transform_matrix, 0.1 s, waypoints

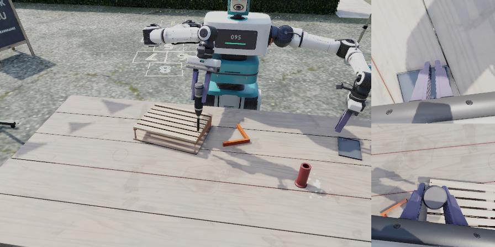R 552 -133 266, 34 -8 -94, -26 -97 -1, 36. L 388 509 71, -2 -16 -99, -97 24 -2, 9. Base. Camera 1634 -20 875, -82 -13 -56, -15 99 0
right matrix: 0.906 -0.256 0.336 0.552 -0.243 -0.967 -0.081 -0.133 0.346 -0.008 -0.938 0.266; gripper: 0.036
left matrix: -0.242 -0.970 -0.021 0.388 -0.957 0.242 -0.162 0.509 0.162 -0.019 -0.987 0.071; gripper: 0.009
base: 0.000 0.000 0.000

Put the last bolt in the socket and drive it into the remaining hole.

right matrix: 0.906 -0.256 0.337 0.552 -0.243 -0.967 -0.081 -0.133 0.347 -0.008 -0.938 0.268; gripper: 0.020
left matrix: -0.249 -0.969 -0.011 0.382 -0.965 0.249 -0.079 0.535 0.079 -0.009 -0.997 0.072; gripper: 0.010
base: 0.000 0.000 0.001
